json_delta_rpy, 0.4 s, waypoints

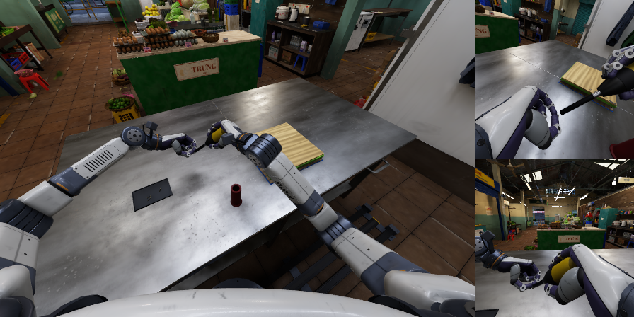R 557 91 227, 23 71 -66, 91 9 41, 27, tips 15 23 124, 24 65 125, 5 66 125, -10 43 56, -22 42 51. L 587 179 123, -24 -70 -67, -96 28 5, 0, tips 18 -40 106, 19 -53 108, 7 -45 64, -10 -43 57, -22 -41 52. Base. Head 0 48. Camera 129 0 599, 67 0 -74, 0 -100 0

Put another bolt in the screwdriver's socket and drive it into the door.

{"right": {"position": {"x": -0.4, "y": -0.3, "z": 1.0}, "grip": 0.12, "thumb": {"thumb_x": 2.6, "thumb_y": 29.8, "thumb_z": -10.0}, "index": {"index_x": -2.0, "index_y": -11.5, "index_z": -3.7}, "middle": {"middle_x": 0.7, "middle_y": -11.5, "middle_z": -4.7}, "ring": {"ring_x": -0.1, "ring_y": 0.1, "ring_z": -0.2}, "little": {"little_x": 0.7, "little_y": -0.8, "little_z": 0.8}}, "left": {"position": {"x": -0.3, "y": 0.0, "z": 0.2}, "thumb": {"thumb_x": -0.3, "thumb_y": -3.9, "thumb_z": -2.0}, "index": {"index_x": 0.7, "index_y": 3.4, "index_z": -2.8}, "middle": {"middle_x": 0.0, "middle_y": 0.0, "middle_z": 0.1}, "ring": {"ring_x": -0.1, "ring_y": -0.1, "ring_z": 0.0}, "little": {"little_x": 0.4, "little_y": 0.0, "little_z": 0.0}}, "base": {"forward": 0.1, "left": -0.1, "turn_left": 0.0}}
